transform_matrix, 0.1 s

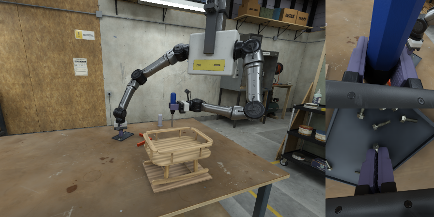R 382 -543 17, -4 -5 -100, 74 -67 0, 2. L 312 -147 287, 67 -74 0, -74 -67 0, 32. Base. Camera 1157 301 519, -83 -50 -25, -52 85 3
right matrix: 0.668 0.743 -0.042 0.382 0.742 -0.669 -0.050 -0.543 -0.065 0.002 -0.998 0.017; gripper: 0.002
left matrix: 0.003 -0.739 0.674 0.312 -0.003 -0.674 -0.739 -0.147 1.000 0.000 -0.005 0.287; gripper: 0.032
base: 0.000 0.000 0.000

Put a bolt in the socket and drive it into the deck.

right matrix: 0.661 0.749 -0.038 0.383 0.748 -0.662 -0.033 -0.540 -0.050 -0.007 -0.999 0.038; gripper: 0.005
left matrix: 0.003 -0.708 0.706 0.318 -0.003 -0.706 -0.708 -0.153 1.000 0.000 -0.005 0.306; gripper: 0.020
